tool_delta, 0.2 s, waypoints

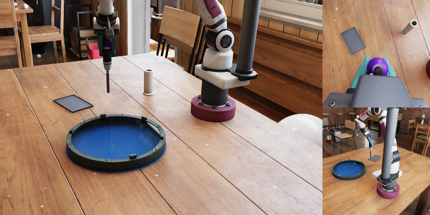R -179 344 1224, -8 88 46, 99 0 16, 30. Camera 585, 1 41 91, 100 -3 0

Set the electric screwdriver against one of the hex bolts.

R462465488502498496470
